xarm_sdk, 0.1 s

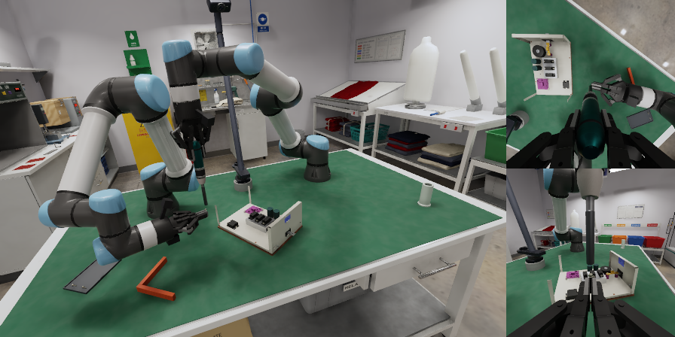R 457 -254 927, -34 94 -6, 94 34 0, 2. L 447 -229 1144, 2 1 -100, 54 -84 0, 30. Camera 1167 -251 1360, -89 24 -38, 29 95 -8
right.set_servo_cartesian([456.8, -254.3, 927.1, -176.1, -86.3, 106.3])
right.set_gripper_position(18)
left.set_servo_cartesian([446.9, -229.1, 1144.3, 179.8, -1.1, 32.9])
left.set_gripper_position(296)

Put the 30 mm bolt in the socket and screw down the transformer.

right.set_servo_cartesian([455.6, -250.3, 927.1, -178.4, -86.1, 108.5])
right.set_gripper_position(0)
left.set_servo_cartesian([446.8, -229.0, 1145.2, 179.8, -1.1, 32.9])
left.set_gripper_position(198)
